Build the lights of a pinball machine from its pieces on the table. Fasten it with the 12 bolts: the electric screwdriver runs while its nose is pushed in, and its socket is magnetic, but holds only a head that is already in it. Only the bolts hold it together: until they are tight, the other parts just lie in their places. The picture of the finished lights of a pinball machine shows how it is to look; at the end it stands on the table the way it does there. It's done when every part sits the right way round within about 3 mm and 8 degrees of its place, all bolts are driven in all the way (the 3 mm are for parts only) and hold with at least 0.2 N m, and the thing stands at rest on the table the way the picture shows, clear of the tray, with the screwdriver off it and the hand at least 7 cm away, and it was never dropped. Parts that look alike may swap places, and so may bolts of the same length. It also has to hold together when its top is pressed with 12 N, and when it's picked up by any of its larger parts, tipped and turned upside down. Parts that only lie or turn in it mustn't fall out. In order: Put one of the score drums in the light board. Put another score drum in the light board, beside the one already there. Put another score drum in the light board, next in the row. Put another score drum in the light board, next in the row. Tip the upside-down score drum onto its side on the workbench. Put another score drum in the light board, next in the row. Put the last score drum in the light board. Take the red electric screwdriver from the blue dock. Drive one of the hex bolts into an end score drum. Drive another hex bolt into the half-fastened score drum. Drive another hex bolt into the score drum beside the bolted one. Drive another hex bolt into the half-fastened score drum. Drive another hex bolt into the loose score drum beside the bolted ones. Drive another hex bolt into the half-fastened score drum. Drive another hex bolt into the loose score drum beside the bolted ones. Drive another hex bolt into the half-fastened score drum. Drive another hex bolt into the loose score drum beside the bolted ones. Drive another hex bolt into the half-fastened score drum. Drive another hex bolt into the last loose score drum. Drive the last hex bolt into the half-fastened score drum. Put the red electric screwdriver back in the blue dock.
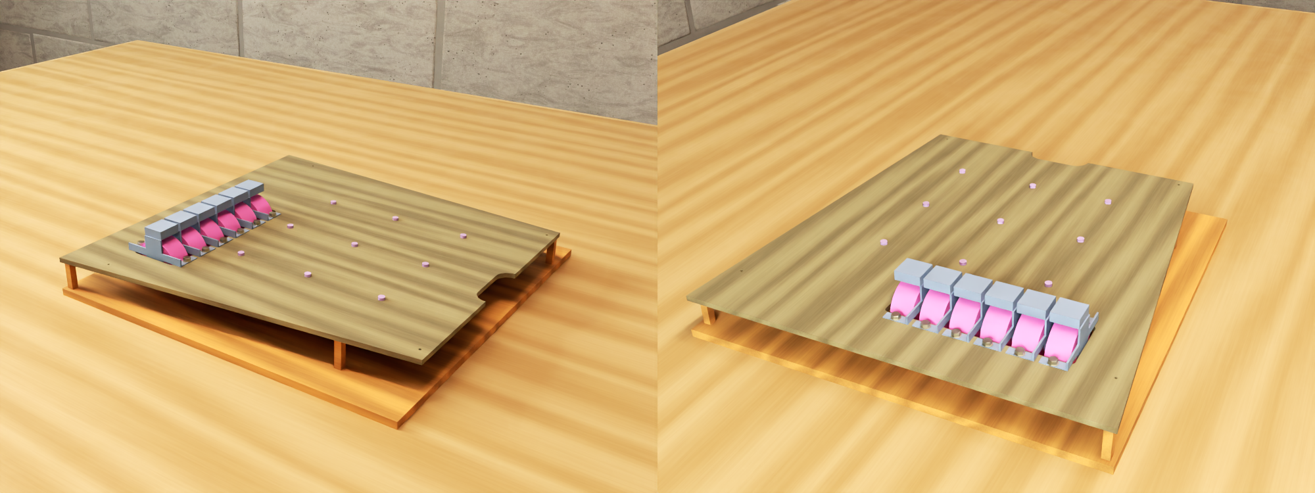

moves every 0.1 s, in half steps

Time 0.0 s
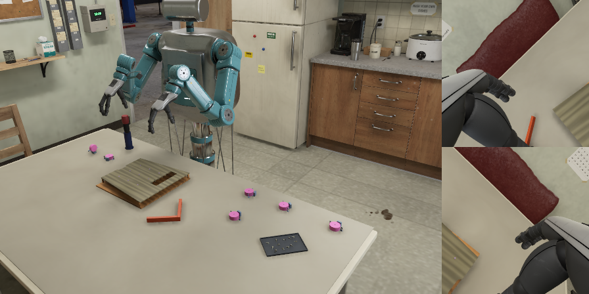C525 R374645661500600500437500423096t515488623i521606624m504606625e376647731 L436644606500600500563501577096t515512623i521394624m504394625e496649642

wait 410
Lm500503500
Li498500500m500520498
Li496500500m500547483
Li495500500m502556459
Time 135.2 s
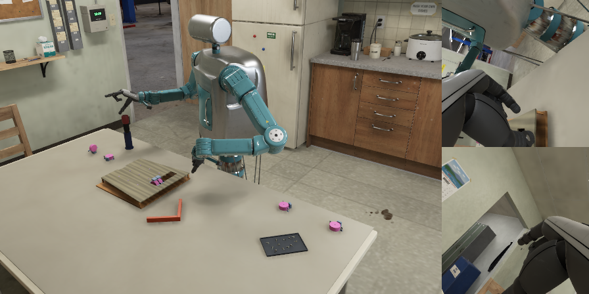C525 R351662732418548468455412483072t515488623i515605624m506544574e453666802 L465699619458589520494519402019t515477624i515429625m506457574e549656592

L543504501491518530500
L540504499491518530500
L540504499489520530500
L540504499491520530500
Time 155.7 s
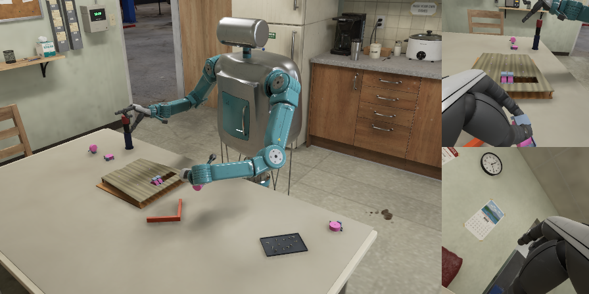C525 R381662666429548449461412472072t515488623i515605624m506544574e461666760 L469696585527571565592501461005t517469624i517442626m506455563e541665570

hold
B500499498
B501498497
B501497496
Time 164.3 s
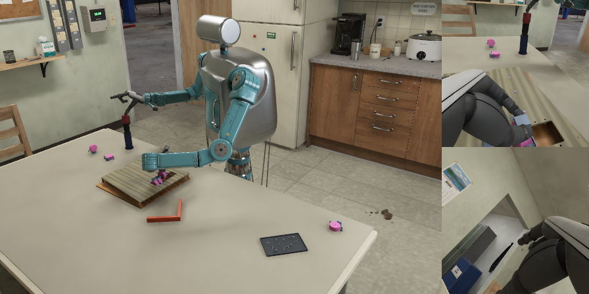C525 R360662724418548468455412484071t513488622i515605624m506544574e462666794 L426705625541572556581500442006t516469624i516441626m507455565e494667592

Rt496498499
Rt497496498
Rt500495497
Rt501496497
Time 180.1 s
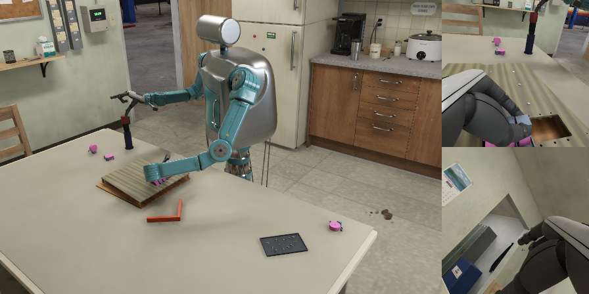C525 R360662724418548468455412483075t515485620i515605624m506544574e462666795 L425712624538568563585502447001t515467625i516445626m507456566e493669595

Lt500501500i500499500
Li500499500
Lt501502500i500498500
Lt501503500i500497500
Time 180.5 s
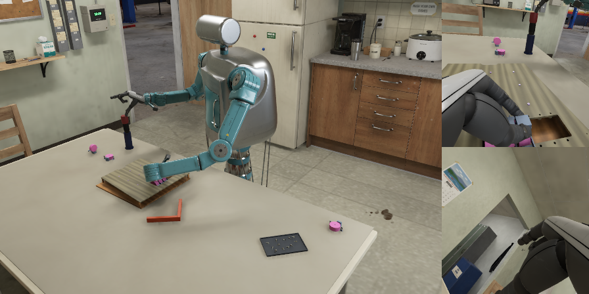C525 R360662724418548468455412483075t515485620i515605624m506544574e462666795 L425712624538568563585503447004t515469625i516443626m507456566e493669595

Lt500506500i499492500m500500502
Lt500507500i499489500
Lt500504500m500500502
Lt500501500m500500502
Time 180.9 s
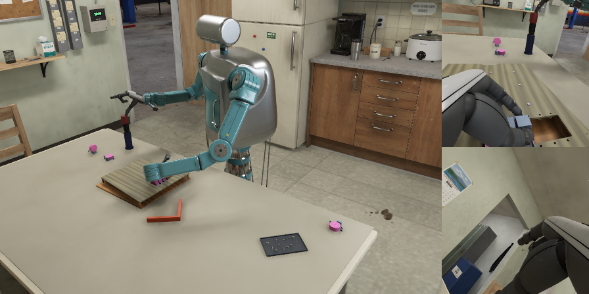C525 R360662724418548468455412483075t515485620i515605624m506544574e462666795 L425712624538568563585503447015t515475625i515433626m507456568e493669595

Lm500500502
Lm500500502
Lm500500502
Lm500500502
Lm500500502
Lm500500502
Lm499500502
Lm499500502
hold
Lm500500501
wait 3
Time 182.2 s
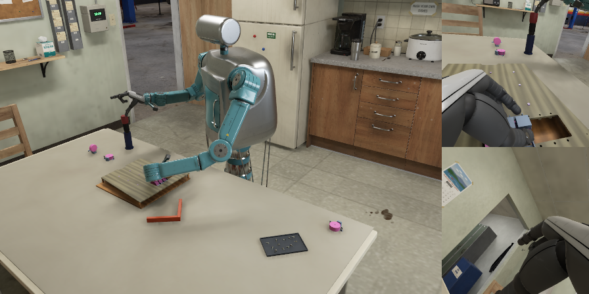C525 R360662724418548468455412483075t515485620i515605624m506544574e462666795 L425712624538568563585503447015t515475625i515431626m506457574e493669595

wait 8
Rt501499500
hold
hold
hold
Rt500499499
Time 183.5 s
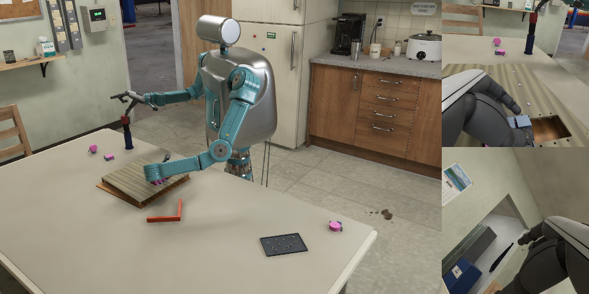C525 R360662724418548468455412483075t516485621i515605624m506544574e462666795 L425712624538568563585503447015t515475625i515431626m506457574e493669595

hold
hold
Rt499499500
hold
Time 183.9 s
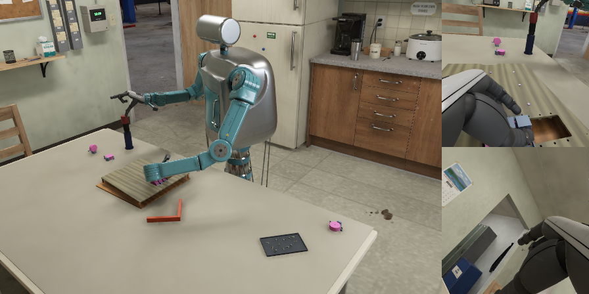C525 R360662724418548468455412483075t515485620i515605624m506544574e462666795 L425712624538568563585503447015t515475625i515431626m506457574e493669595

hold
hold
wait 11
Rt499499499
hold
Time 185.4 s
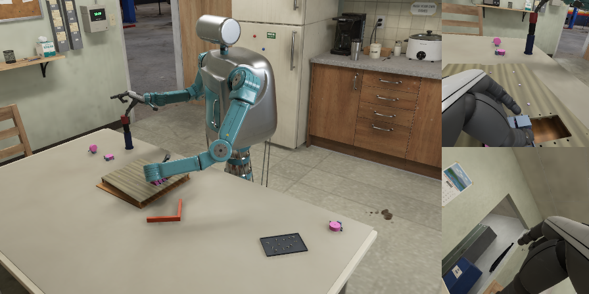C525 R360662724418548468455412483075t515485621i515605624m506544574e462666795 L425712624538568563585503447015t515475625i515431626m506457574e493669595

hold
hold
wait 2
Rt500499500
hold
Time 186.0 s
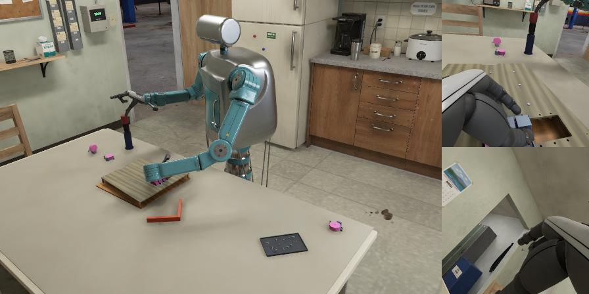C525 R360662724418548468455412483075t515485621i515605624m506544574e462666795 L425712624538568563585503447015t515475625i515431626m506457574e493669595

hold
hold
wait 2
L497488494
L494474489t500501500
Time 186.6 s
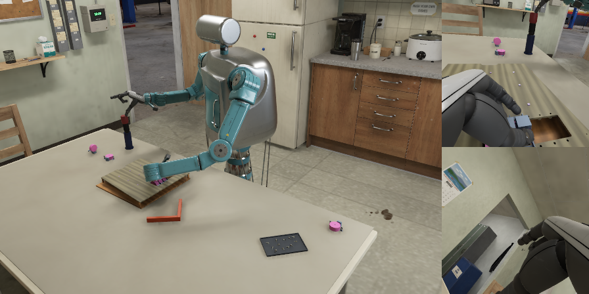C525 R360662724418548468455412483075t515485621i515605624m506544574e462666795 L425711624538568563585503447015t515475625i515431626m506457574e493669594

L492460487t500503500i500497500
L494452491
L507454493495506509500
L523462494491510520500
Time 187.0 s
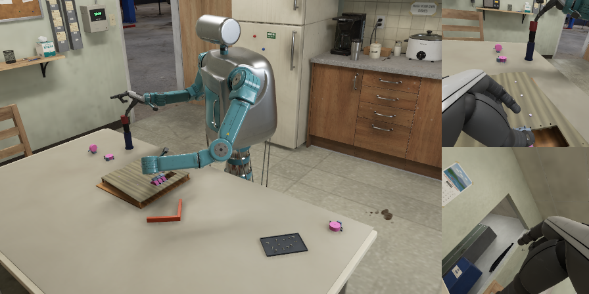C525 R360662724418548468455412483075t515485621i515605624m506544574e462666795 L424702622537570561584504445019t515477625i515429626m506457574e494667591

L533478492488514524500
L537492492486516527500
L539498489487518529500
Rt500499499 L539500489487518529500
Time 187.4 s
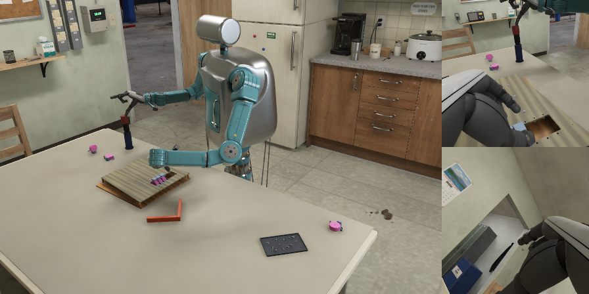C525 R360662724418548468455412483075t515485621i515605624m506544574e462666795 L432699619528582550575514435020t515478625i515429626m506457574e504668587

L539498491487516529500
L539498491487516529500
L539498491487516529500
L539498491487516529500
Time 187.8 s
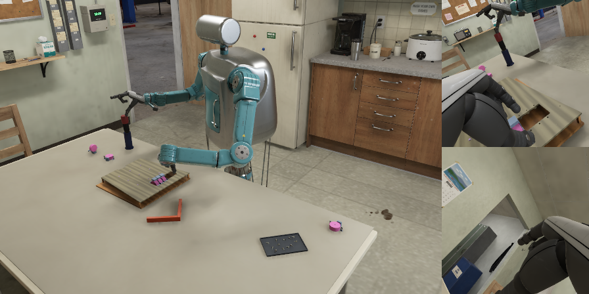C525 R360662724418548468455412483075t515485620i515605624m506544574e462666795 L439699617514591538563522425020t515478625i515429626m506457574e515668585

L539498491485518529500
L539500491485518529500
L539502491487516529500
L539502491487516529500
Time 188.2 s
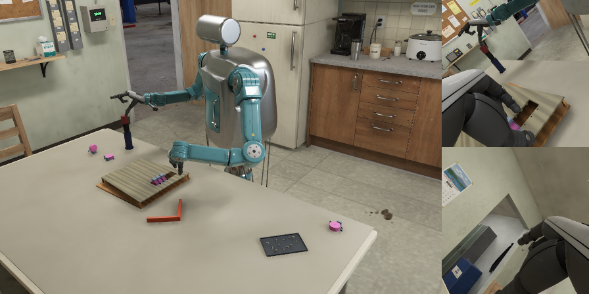C525 R360662724418548468455412483075t515485620i515605624m506544574e462666795 L447699614497596527548526416020t515478625i515429626m506457574e527667583

L539500489487516529500
L539500489486516527500
L539500491484516527500
L539498491485518529500
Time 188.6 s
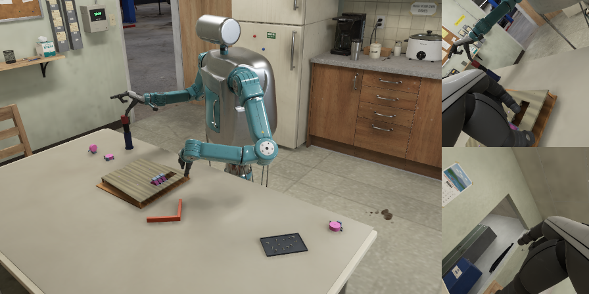C525 R360662724418548468455412483075t515484620i515605624m506544574e462666795 L455699612479596518532524408020t515478625i515429626m506457574e539664582

L541500491485518529500
L541502489487516529500
L541502489487516529500
L541502489485516529500
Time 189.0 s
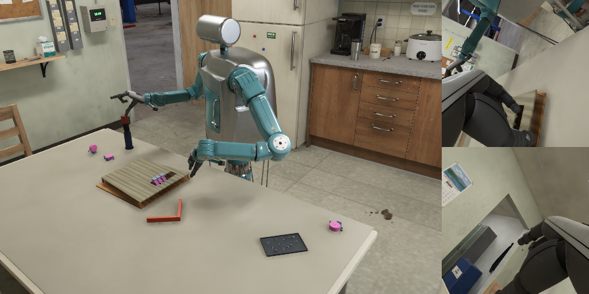C525 R360662724418548468455412483075t515484620i515605624m506544574e462666795 L463699609460591512515520403020t515478625i515429626m506457574e552660585

L541504489485516529500
L541504491485516529500
L541506491485516529500
L539506491487518529500
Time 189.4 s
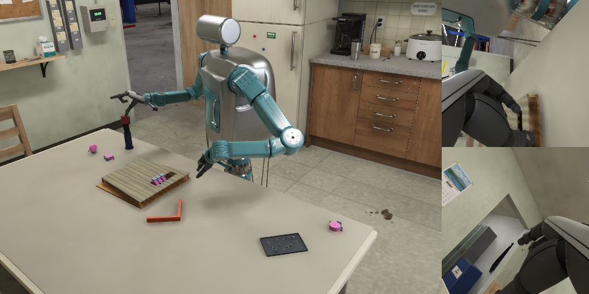C525 R360662724418548468455412483075t515484620i515605624m506544574e462666795 L471699607442581508500510400020t515478625i515429626m506457574e565657591

L537504490486516527500
L533504490486514525500
Rt501499500 L521502494491510516500
hold
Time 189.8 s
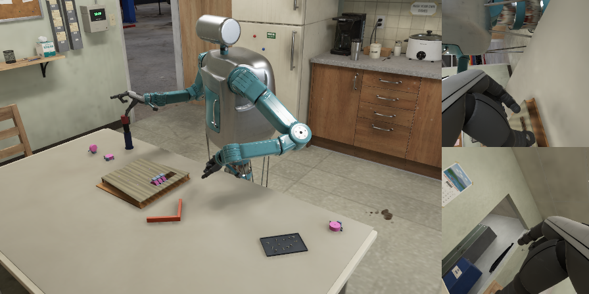C525 R360662724418548468455412483075t515484620i515605624m506544574e462666795 L477700605429570508489500401020t515478625i515429626m506457574e572656598

hold
hold
hold
Rt499499500
L500500500
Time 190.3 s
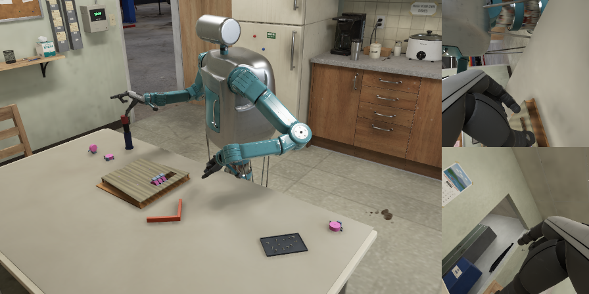C525 R360662724418548468455412483075t516484621i515605624m506544574e462666795 L477700605429570508489500401020t515478625i515429626m506457574e572656598

hold
B499503504
B496512516
B491524532
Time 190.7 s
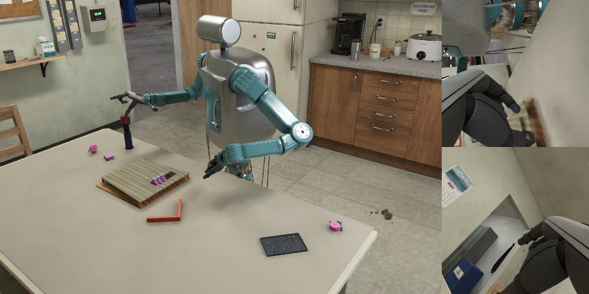C525 R361662720419548467455412483076t515484621i515605624m506544574e461666792 L480700603430571506491500400020t515478625i515429626m506457574e575656598

Rt500503502 B486536547
Rt500504502 B482544558
B480549565
B480550566
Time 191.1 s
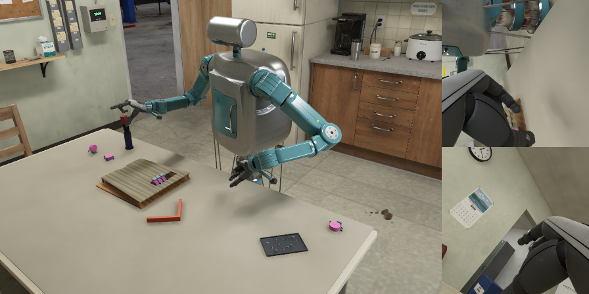C525 R373662679426548453459412475073t515487622i515605624m506544574e460666767 L510700584429571494508500400020t515478625i515429626m506457574e605656595

B481548563
B483542556
B486533545
B491522531
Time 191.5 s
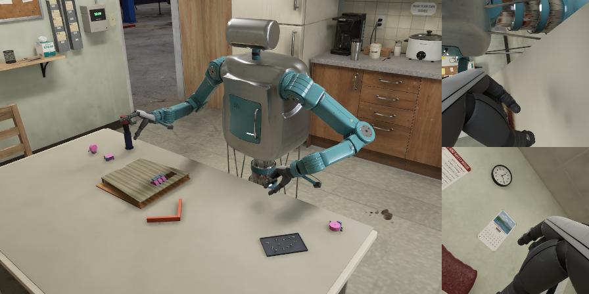C525 R393662640435548442464412468072t515487623i515605624m506544574e463666742 L545700570431570482525500403020t515478625i515429626m506457574e635656598

B496510515
B500507509
B502515519
B502528536
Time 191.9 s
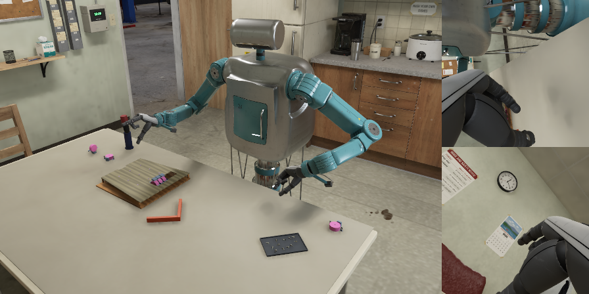C525 R397662629438548438465412467072t515487623i515605624m506544574e463666734 L553699567433571478530500405020t515478625i515429626m506457574e643656599

B501541551
B500549561
B500553566
B500553566
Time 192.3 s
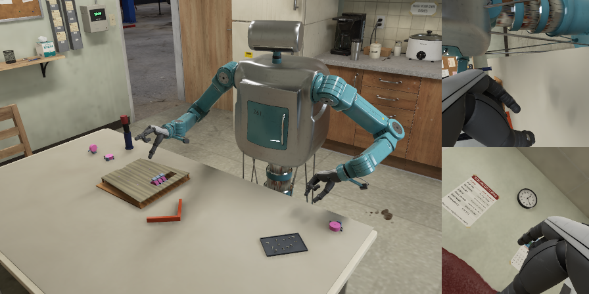C525 R421662588450548428472412461072t515487623i515605624m506544574e467666703 L585700554437571467547500412020t515478625i515429626m506457574e667656602

B500550562
B500542554
B501532541
B501519526
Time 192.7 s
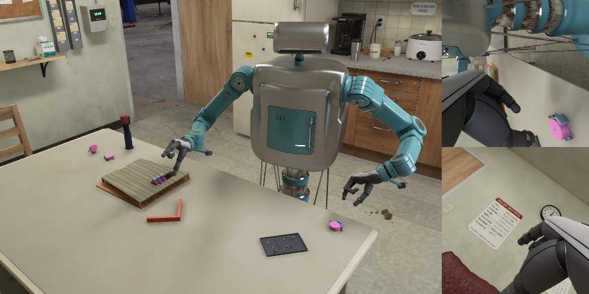C525 R450662554462548421479412457072t515487623i515605624m506544574e475666675 L617700548443570457561500420020t515478625i515429626m506457574e690656609

B500507510
hold
hold
hold
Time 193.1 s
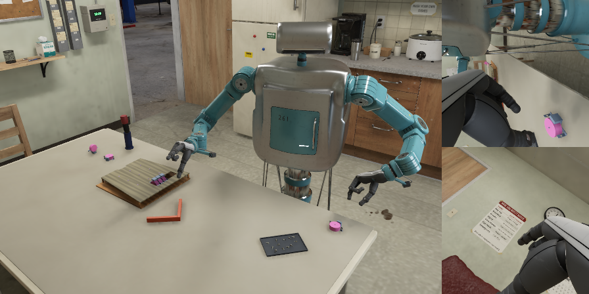C525 R453662551464548420480412457072t515487623i515605624m506544574e476666673 L620700548444570456562500422020t515478625i515429626m506457574e692656610

hold
hold
hold
hold
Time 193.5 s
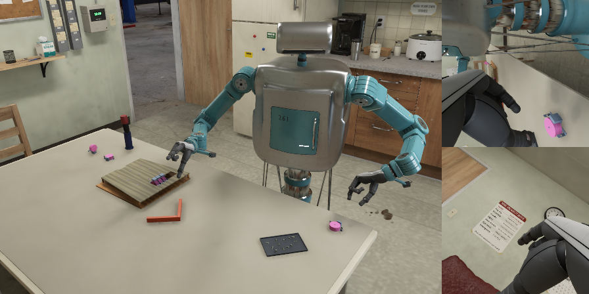C525 R453662551464548420480412457072t515487623i515605624m506544574e476666673 L620700548444570456562500422020t515478625i515429626m506457574e692656610

hold
hold
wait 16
L498504500
L490522504
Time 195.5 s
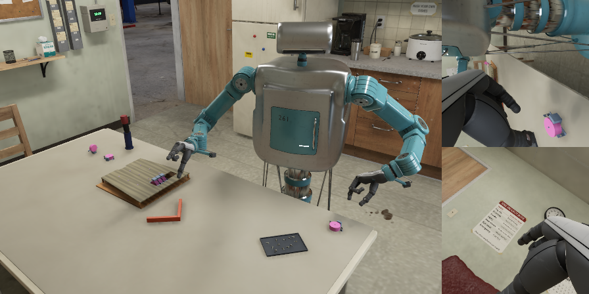C525 R453662551464548420480412457072t515487623i515605624m506544574e476666672 L620700548444570456562500422020t515478625i515429626m506457574e692656610

L481542507
L469562507
L462572504
L463560494
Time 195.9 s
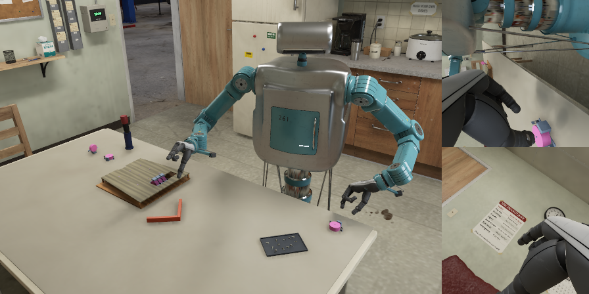C525 R453662551464548420480412457072t515487623i515605624m506544574e476666672 L614712549444570456562500422020t515478625i515428626m506457574e687662609

L471542487
L486520490
hold
L500500500
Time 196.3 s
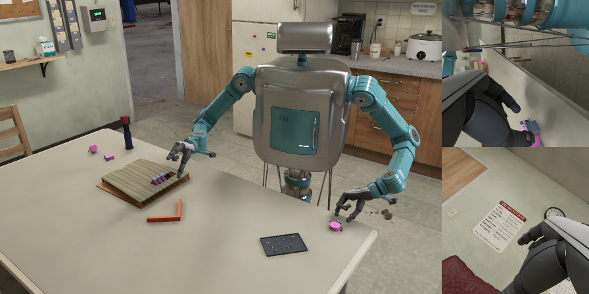C525 R453662551464548420480412457072t515487623i515605624m506544574e476666672 L610718548444570456562500422020t515478625i515429626m506457574e684665607

L500500500
hold
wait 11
L498502498
L493510495
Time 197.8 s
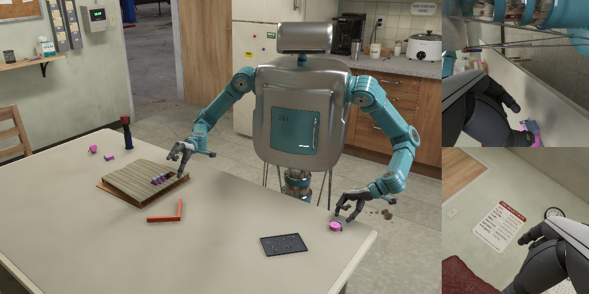C525 R453662551464548420480412457072t515487623i515605624m506544574e476666672 L610718547444570456562500422020t515478625i515429626m506457574e684665606

L486518490
L485518486
L486516488
L490512491
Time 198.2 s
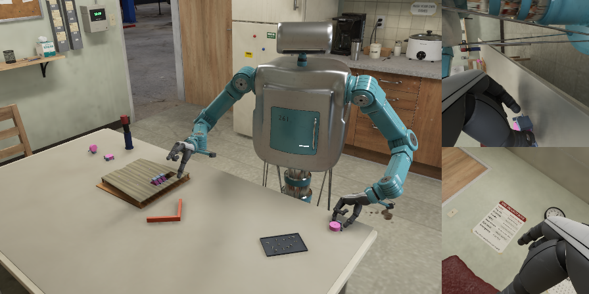C525 R453662551464548420480412457072t515487623i515605624m506544574e476666672 L607722545444570456562500421020t515478625i515428626m506457574e681668604

L493508495
L497504496
hold
L500500500
Lt500495500i500506500
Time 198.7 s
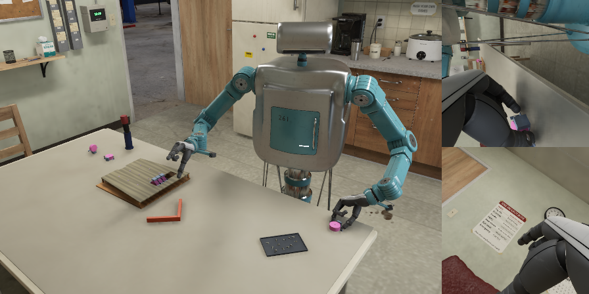C525 R453662551464548420480412457072t515487623i515605624m506544574e476666672 L606723544444570456562500422020t515477625i515429626m506457574e680669603

Lt500493500i500507500
Li500508500
Lt500494499i500508499
Lt500495500i501508500
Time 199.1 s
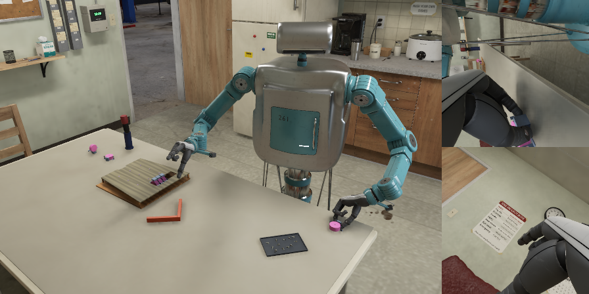C525 R453662551464548420480412457072t515487623i515605624m506544574e476666672 L606723544444570456562500422007t515470624i516438626m506457574e680669603

Lt500496500i501507500
Lt500500499i500502499
Lt500495498i500506497m500500499
Lt501489496i502510495m500500497
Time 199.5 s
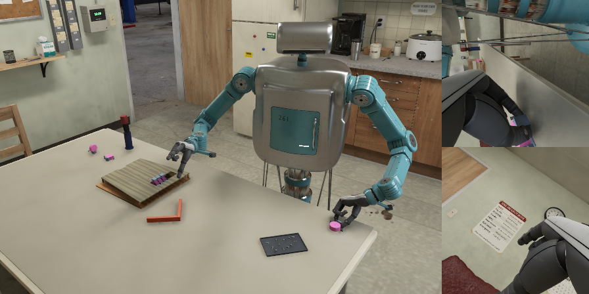C525 R453662551464548420480412457072t515487623i515605624m506544574e476666672 L606723544444571456562500422006t515470624i516441625m506456574e680669603

Lt501487496i502512496
Lt501487496m500500497
Lm500500497
Lm500500497
Lt501488497m500500497
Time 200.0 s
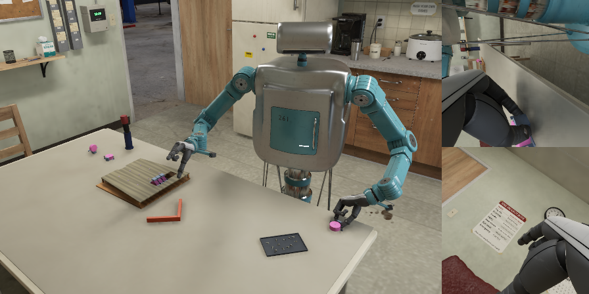C525 R453662551464548420480412457072t515487623i515605624m506544574e476666672 L606723544444570456562500422005t515468624i516441625m506456569e680669603

Lm500500497
Lm500500497
Lm500500497
Lm500500497
Lm500500497
Lm500499498
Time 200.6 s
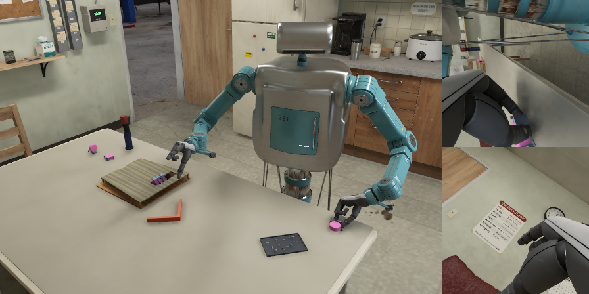C525 R453662551464548420480412457072t515487623i515605624m506544574e476666672 L606723544444570456562500422005t515468624i516441625m506455563e680669603

hold
Lm500499499
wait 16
Lt502488496
hold
hold
hold
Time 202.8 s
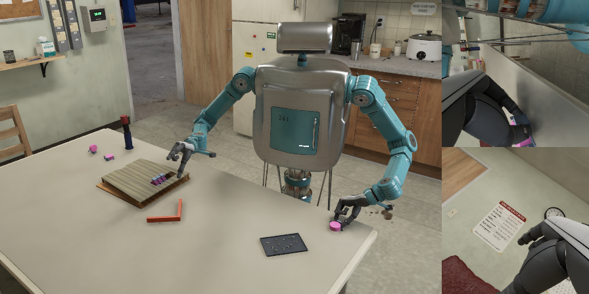C525 R453662551464548420480412457072t515487623i515605624m506544574e476666672 L606723544444570456562500422005t516468624i516441625m506455563e680669603

Lt501488497
hold
hold
hold
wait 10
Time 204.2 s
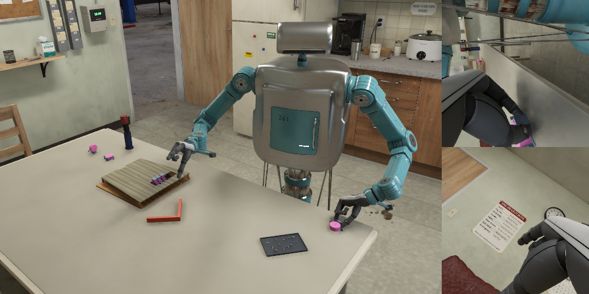C525 R453662551464548420480412457072t515487623i515605624m506544574e476666672 L606723544444570456562500422005t516468624i516441625m506455563e680669603

L500486500
L498464500
L498446500502500500500
L498438498
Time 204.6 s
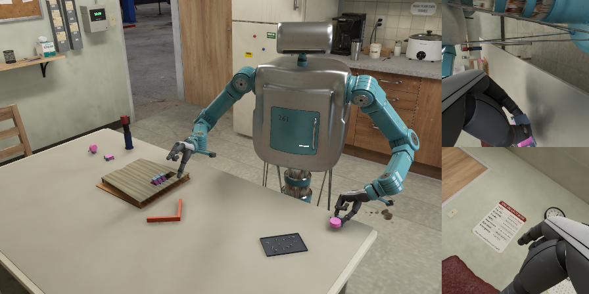C525 R453662551464548420480412457072t515487623i515605624m506544574e476666672 L606716544445571456562500422005t516468624i516441625m506455563e683667603

L489430496510496498500
L477422494519490495500
L470420489525486490500
L465422488528484487500
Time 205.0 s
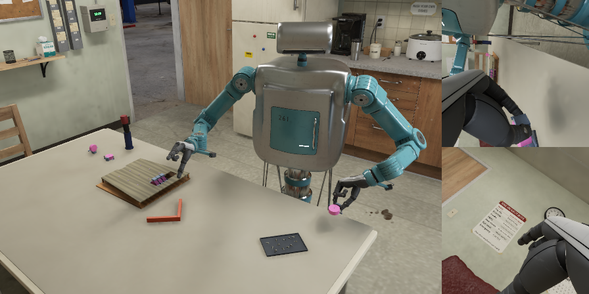C525 R453662551464548420480412457072t515487623i515605624m506544574e476666672 L602700543450578462567506426005t516468624i516441625m506455563e685664595

L463424486533484488500e483502422
L461426486533484488500
L461426486533484488500
L461424486533482488500
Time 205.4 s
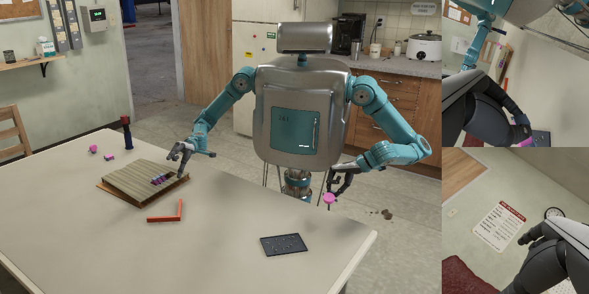C525 R453662551464548420480412457072t515487623i515605624m506544574e476666672 L594684541462590476576515437005t516468624i516441625m506455563e681664577

L461424486533482488500
L461424484533482488500
L462430482533484488500
L464436482533484488500
